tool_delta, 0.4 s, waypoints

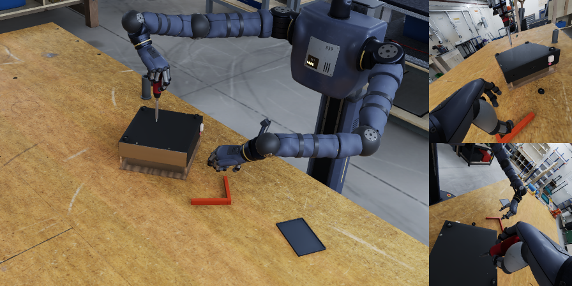R -137 852 1631, -5 100 4, 81 6 -59, 22, tips 15 28 124, 23 65 124, 5 65 125, -10 43 56, -22 42 51. L 97 1037 1441, -10 93 36, 97 16 -16, 49, tips 18 -10 124, 18 -89 126, 4 -58 112, -10 -40 66, -22 -39 60. Base. Camera 1152, 4 55 84, 100 -6 0

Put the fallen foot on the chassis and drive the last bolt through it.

R500500499500500499486t502519494i499490496m501492497r500500500l500500500 L500500500500500500547t497522498i505483499m502452514r500500500l500500500 B500500500
